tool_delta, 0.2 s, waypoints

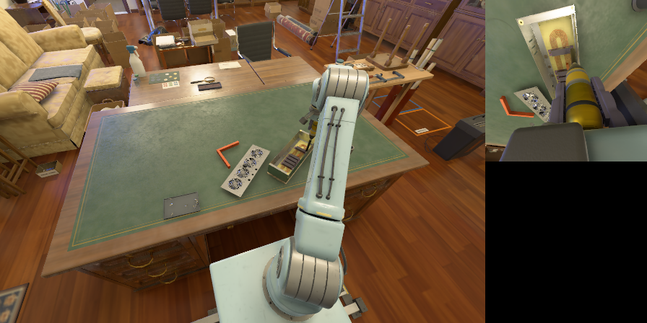R 315 586 701, -1 100 0, 80 0 -59, 33. Base. Camera 1524, 0 76 65, 100 0 0

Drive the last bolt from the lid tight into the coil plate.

R500500478499500500467 B500500500
